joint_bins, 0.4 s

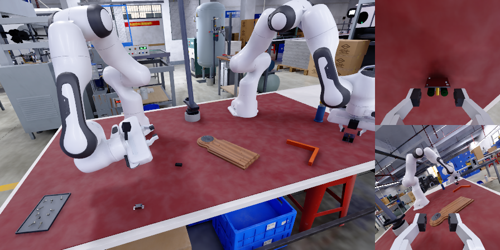R joints -32 31 9 136 69 107 43, 451 -292 185, -2 96 28, 88 14 -45, 33. L joints 0 32 -26 126 10 26 -91, 541 626 50, -7 14 -99, 86 51 1, 50. Camera 1099 -320 519, -87 22 -44, 28 96 -6

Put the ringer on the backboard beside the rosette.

128 128 128 128 128 128 128 105 122 137 134 125 132 121 125 159
